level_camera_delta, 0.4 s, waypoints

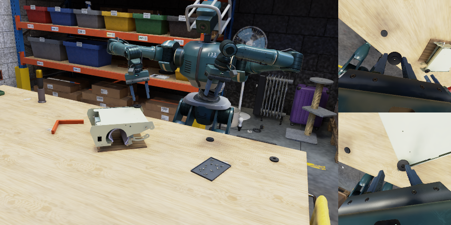R -112 403 1289, 22 97 -11, -97 20 -12, 58. L 207 339 1198, -21 97 11, -95 -17 -27, 38. Base. Camera 579, 2 35 94, 100 -6 0

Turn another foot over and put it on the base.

R537476509469496444500 L413501543533494555490 B500500500
